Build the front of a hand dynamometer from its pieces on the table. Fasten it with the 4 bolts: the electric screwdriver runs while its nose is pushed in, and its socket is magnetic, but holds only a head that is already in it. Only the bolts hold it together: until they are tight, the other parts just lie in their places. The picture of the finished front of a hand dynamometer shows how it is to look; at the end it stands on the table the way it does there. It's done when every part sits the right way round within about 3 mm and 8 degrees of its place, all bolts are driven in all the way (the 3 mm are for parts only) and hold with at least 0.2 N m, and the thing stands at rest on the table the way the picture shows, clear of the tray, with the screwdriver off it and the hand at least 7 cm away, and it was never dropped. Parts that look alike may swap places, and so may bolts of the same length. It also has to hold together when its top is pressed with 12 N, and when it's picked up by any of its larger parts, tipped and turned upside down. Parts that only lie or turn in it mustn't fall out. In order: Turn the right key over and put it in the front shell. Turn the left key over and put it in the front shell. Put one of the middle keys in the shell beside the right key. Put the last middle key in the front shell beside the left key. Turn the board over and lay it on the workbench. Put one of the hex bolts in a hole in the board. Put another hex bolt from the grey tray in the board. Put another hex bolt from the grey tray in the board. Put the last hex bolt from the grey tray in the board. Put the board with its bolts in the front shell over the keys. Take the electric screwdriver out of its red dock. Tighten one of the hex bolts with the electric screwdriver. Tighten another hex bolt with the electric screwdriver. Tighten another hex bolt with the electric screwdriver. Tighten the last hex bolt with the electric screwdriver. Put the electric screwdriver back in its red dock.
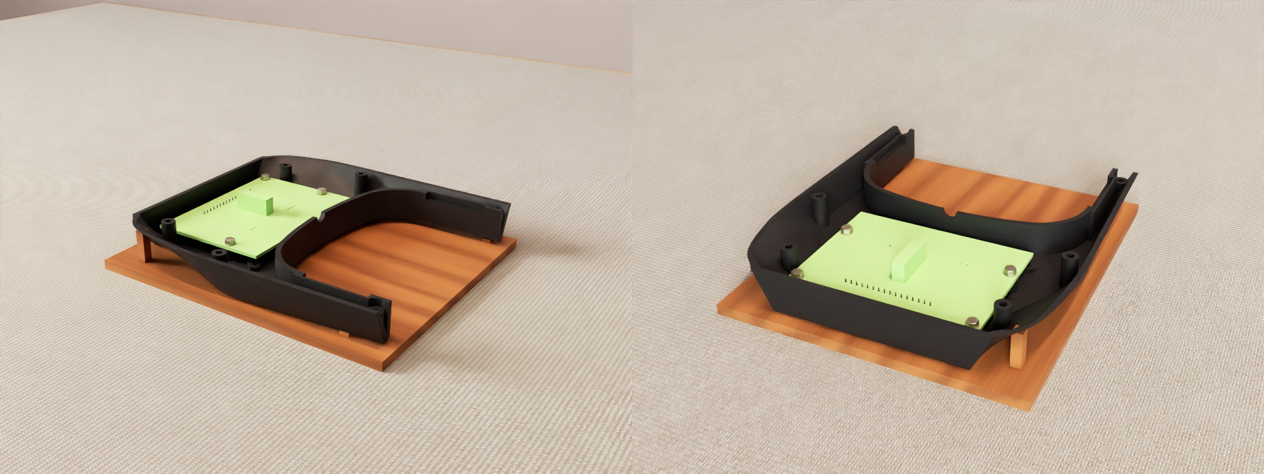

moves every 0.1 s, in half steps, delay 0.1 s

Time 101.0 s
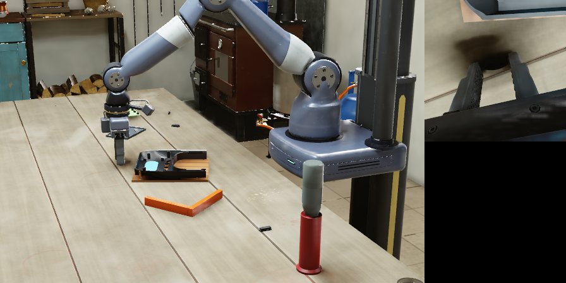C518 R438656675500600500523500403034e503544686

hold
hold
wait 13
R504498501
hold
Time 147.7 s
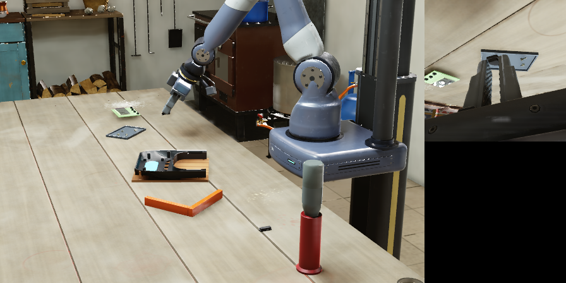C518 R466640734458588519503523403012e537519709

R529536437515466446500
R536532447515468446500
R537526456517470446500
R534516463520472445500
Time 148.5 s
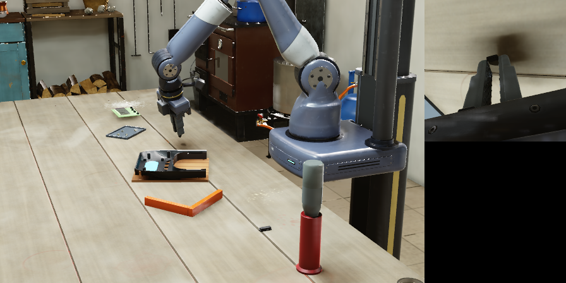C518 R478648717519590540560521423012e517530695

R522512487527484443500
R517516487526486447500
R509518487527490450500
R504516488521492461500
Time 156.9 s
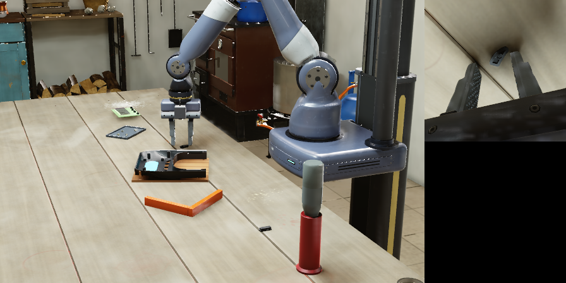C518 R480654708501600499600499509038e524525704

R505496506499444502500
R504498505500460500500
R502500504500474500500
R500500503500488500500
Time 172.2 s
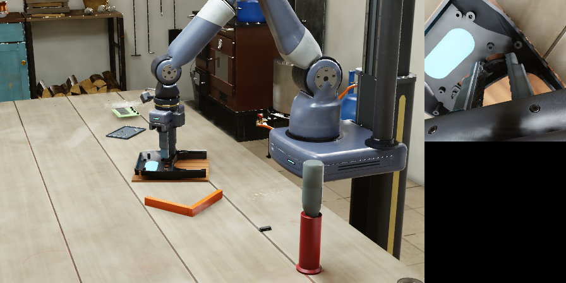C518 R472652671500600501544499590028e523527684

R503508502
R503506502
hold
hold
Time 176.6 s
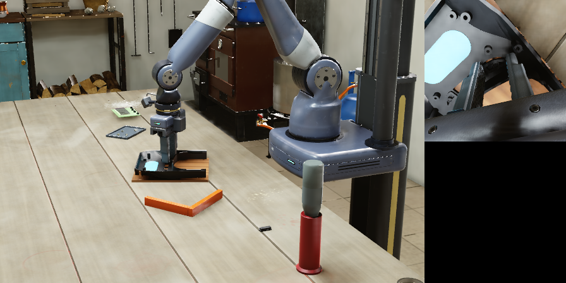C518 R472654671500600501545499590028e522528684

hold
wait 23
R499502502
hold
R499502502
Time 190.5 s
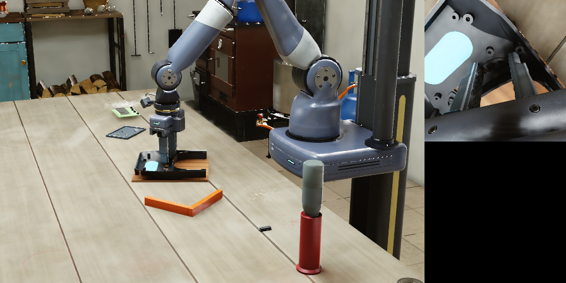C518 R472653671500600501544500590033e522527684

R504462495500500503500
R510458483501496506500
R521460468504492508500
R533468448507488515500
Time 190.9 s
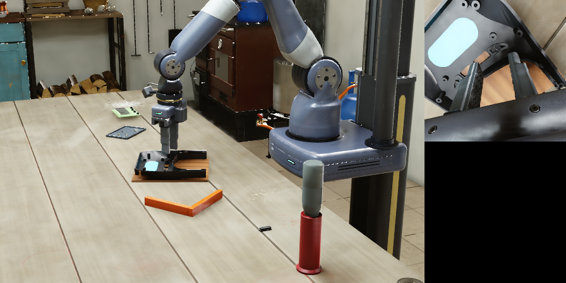C518 R475643665494600503540500592033e530523684

R545476431506484519500
R553482420506482522500
R559486416508480523504
R559492416506480522500
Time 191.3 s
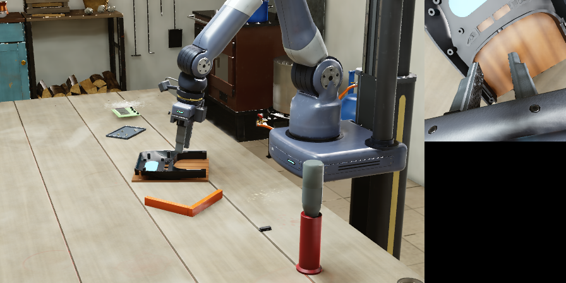C518 R487640648477597507527500596037e542518677

R557496418505480524500
R559498416504480525497
R560500415502480524500
R557502415502480524500
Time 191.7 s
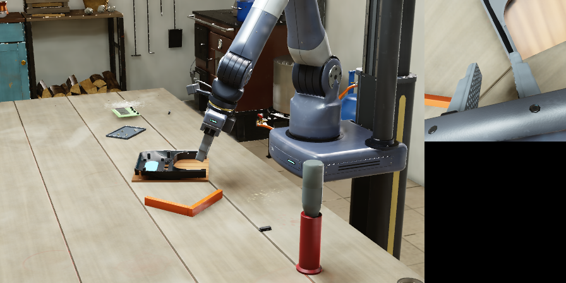C518 R498640631461592506514500599034e551518668

R554504413501480526500
R554506413499480524500
R555506411498478523500
R555504414497478525500
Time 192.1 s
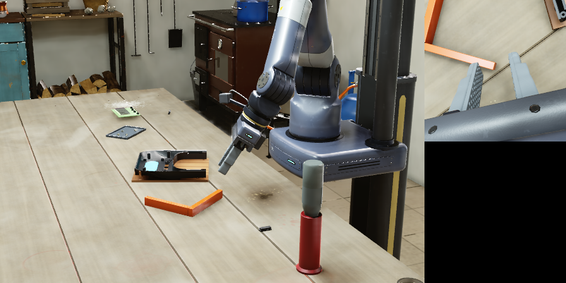C518 R510641612444583499498500600034e558522656

R557504415497480525500
R556506417497480525500
R555510414496478526500
R555516414494478525500
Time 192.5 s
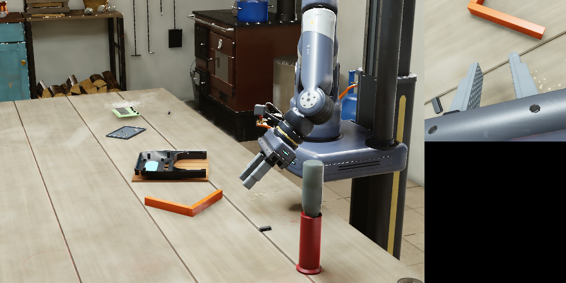C518 R524643590428568486480500598034e568529643

R557520415492480524500
R553518420493482522500
R545514431494484518500
R534512450495486514500
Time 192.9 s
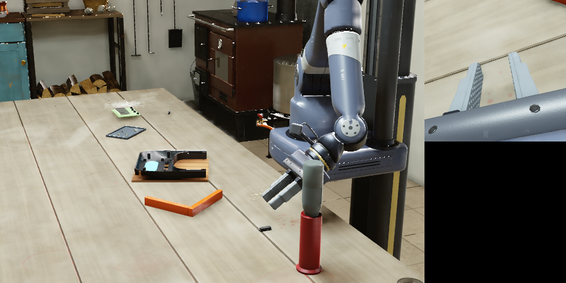C518 R534647575422557474469500595034e577540631

R518510471496492509500
R508506486498496503500
R502500497
hold
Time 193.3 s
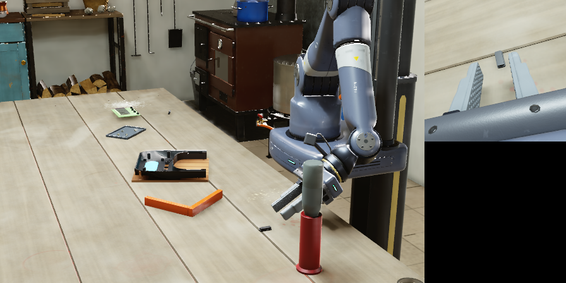C518 R536648571421553470465500594034e579543629

hold
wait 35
R496500502
R490504503500500500485
R486510502
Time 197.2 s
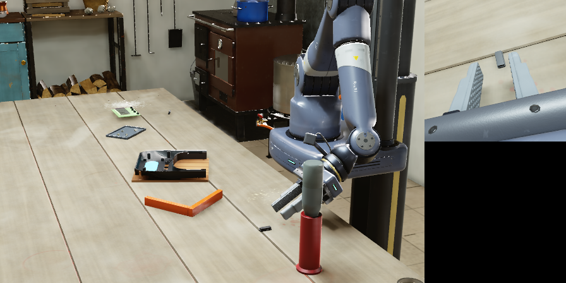C518 R536649571421553470465500594034e579543629

R483514500500498500500
R480518497
R478520496
R484520495
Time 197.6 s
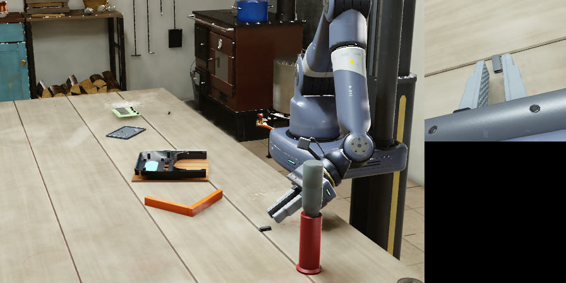C518 R532652571421554470464500593019e576546626

R488516496
R492512497
R496506499
R496504502
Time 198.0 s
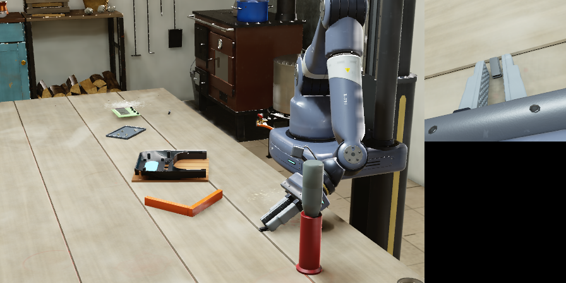C518 R530655570421553470464500593019e575548624

hold
hold
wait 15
R494504501500500500497
R494504501500500500496
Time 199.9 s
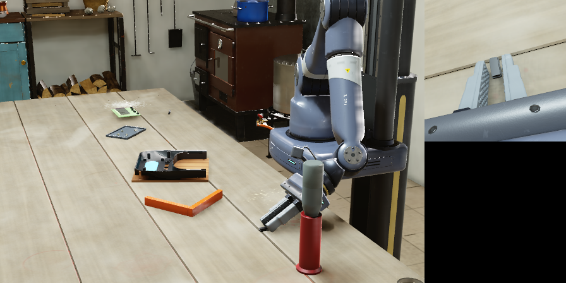C518 R530655570421553469464500593016e575548624

R496504502
R496504502500500500497
hold
R496504502501500498497
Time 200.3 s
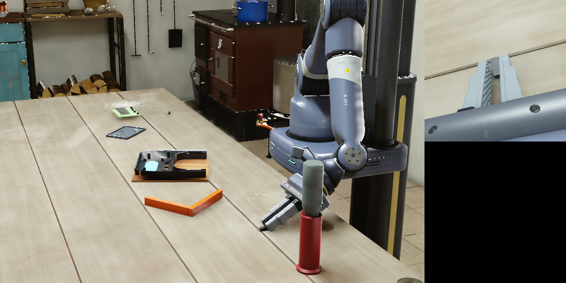C518 R530655570421553469464500593012e575548624

hold
hold
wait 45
R497500500
R497494500
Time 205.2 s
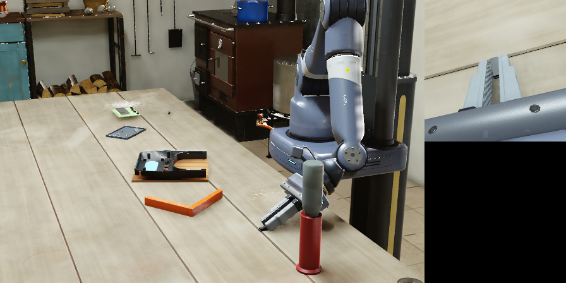C518 R529655570421553470464500593011e575548624

R496480502501502498500
R495466506501502496500
R488456516504504488500
R480450527508506479500
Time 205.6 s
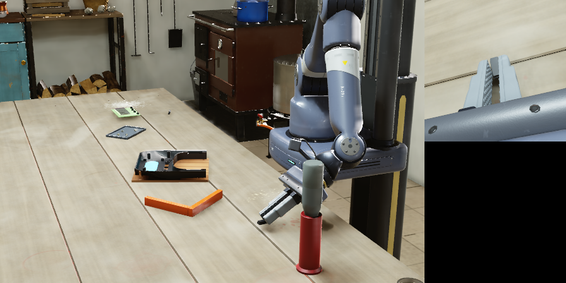C518 R527648572424559473466500594011e573542629

R469450542512510467500
R461452553515514456500
R454460556514514451500
R452470552513514448500
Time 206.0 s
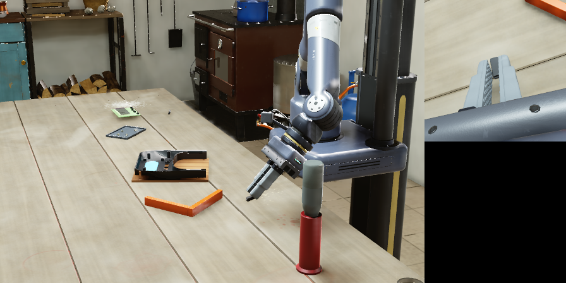C518 R519638582445583486475500597011e564528644

R451482553513516445500
R454492556513516442500
R455500559511516441500
R451504563508516439500
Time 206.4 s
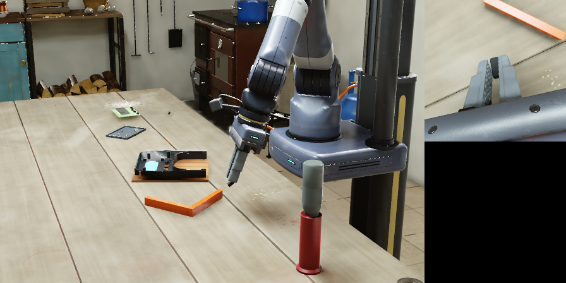C518 R509637593479598497486500599011e551526653

R451506563506516438500
R451506563505516439500
R451512563503516438500
R451520563500516438500
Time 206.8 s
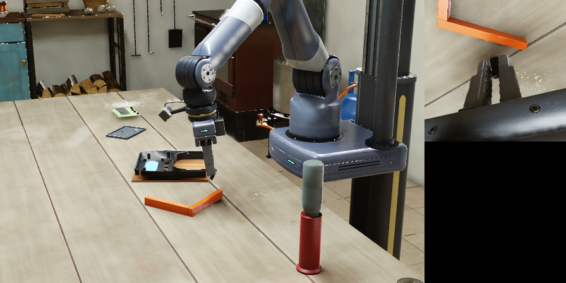C518 R497639608531595499501501600011e531533656

R453530565499516440500
R456538564497516443500
R460546558496514448500
R467550552497512453500
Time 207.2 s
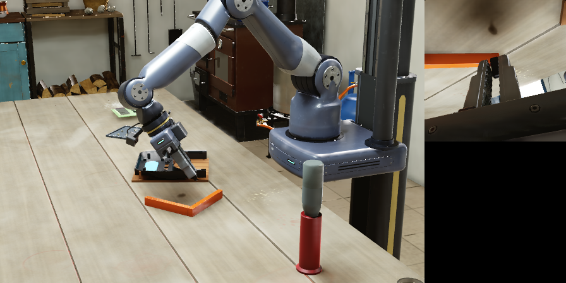C518 R488647620563577492511501599011e509551659

R476542539496508465500
R486528527497506478500
R493514517498504489500
R497504508
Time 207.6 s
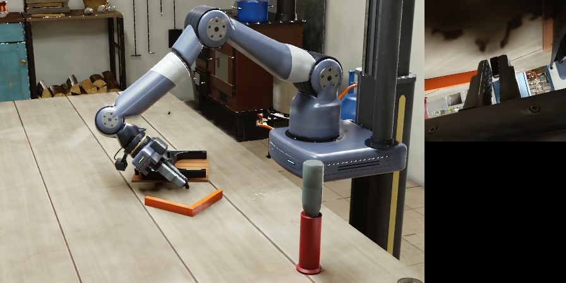C518 R484654626577563487516500599011e499564662

hold
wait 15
R502498501500500500496
R502500501500500500509
R500502500
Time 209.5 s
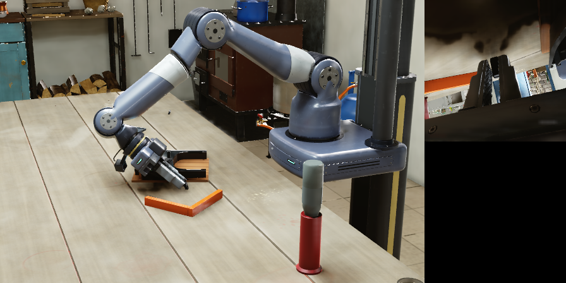C518 R484654626576563487516500599011e499564662

R498504499
R497504500
R494502501501500506500
R489500502502500514500
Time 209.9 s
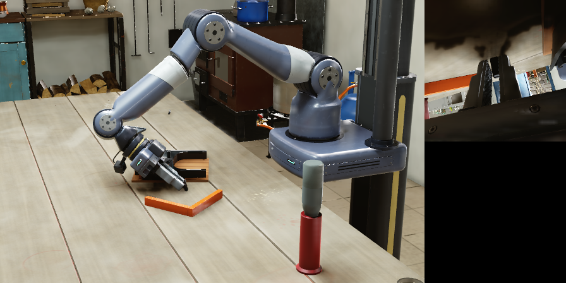C518 R483655626576563487516500599012e498565662

R489500502503500522500
R490500503504500528500
R490500503505500534500
R490500503506500536500
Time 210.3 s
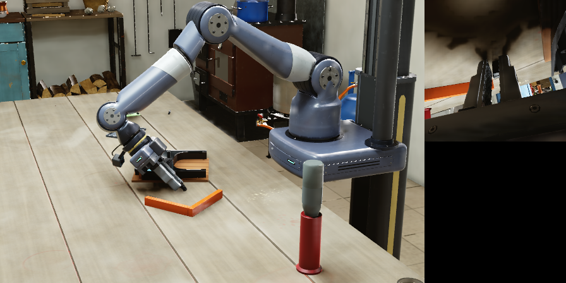C518 R480655626561578490516500599012e503556662

R493500502506500536500
R495500504506500536500
R495502504506500536500
R496502502506500536500
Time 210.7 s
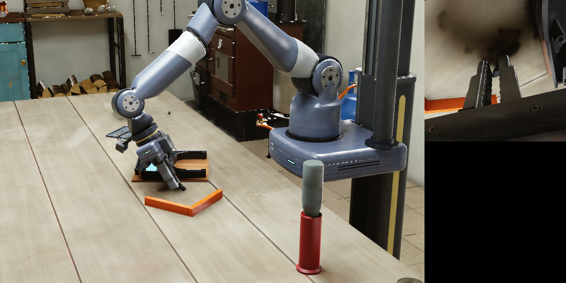C518 R479656626538592493517500599012e511546662

R496504502506500536500
R498504503506500536500
R499504502505500534500
R498502499506500529500
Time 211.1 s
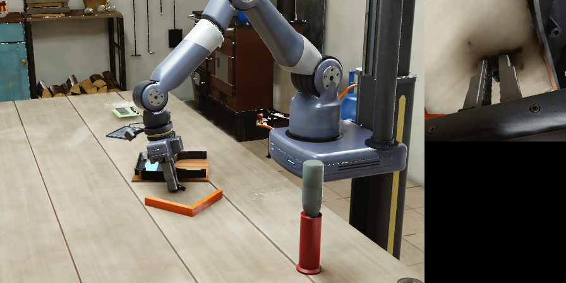C518 R478657626512599498516500599012e519538661

R499502502503500522500
R499500502501500516500
R500500503501500508500
hold
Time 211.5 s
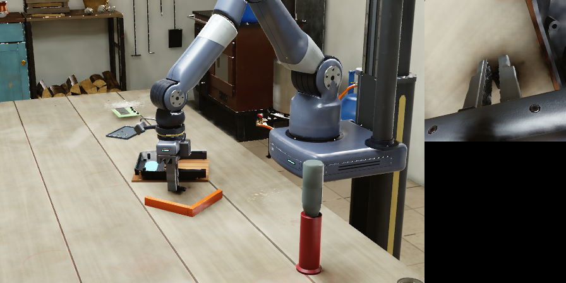C518 R477657626500600500516500599012e523536661

hold
hold
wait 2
R500498500500500500515
R500498500500500500508
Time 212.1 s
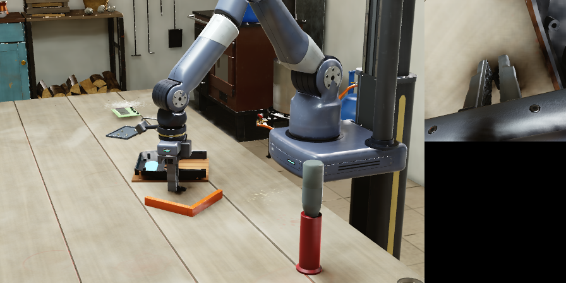C518 R477657626500600500516500599019e523536660

hold
hold
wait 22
R503496502500504500500
R503492502500512500500
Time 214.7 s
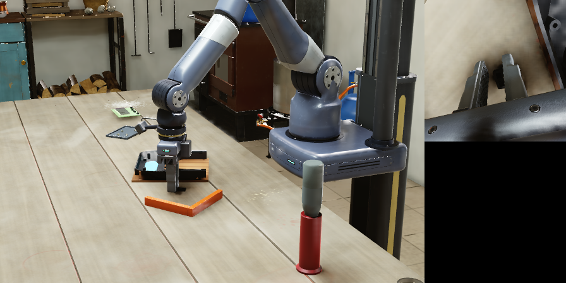C518 R478657626500600500519500598020e523536660

R503490502500524500518
R503492502498538499500
R504494501498552499500
R504496501500558500500
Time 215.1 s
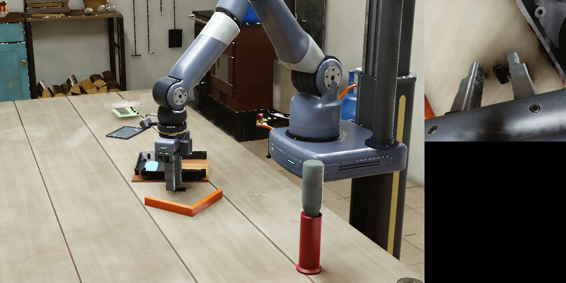C518 R478655626501600499544500590038e524535661

R506496502500562500500
R507496500500564500500
R506496499500564500500
R506498499498564499500
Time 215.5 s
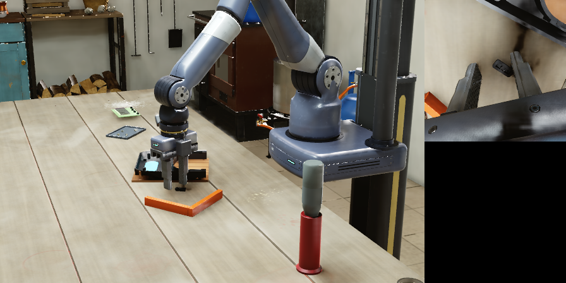C518 R479655626500600499583500555038e525534661

R507498500498564499500
R507496500500564500500
R506496502500564500500
R506496502498558499500
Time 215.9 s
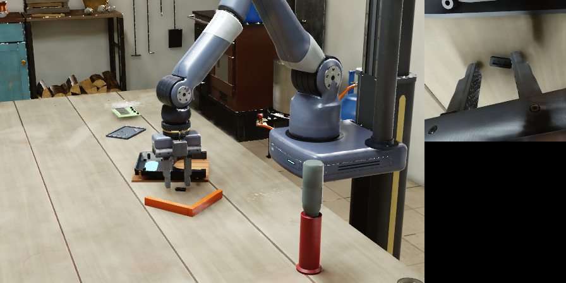C518 R481654626500600499599500516038e525533661

R504496501498554499500
R504496501500542500500
R503498502500528500500
R503498502500514500500
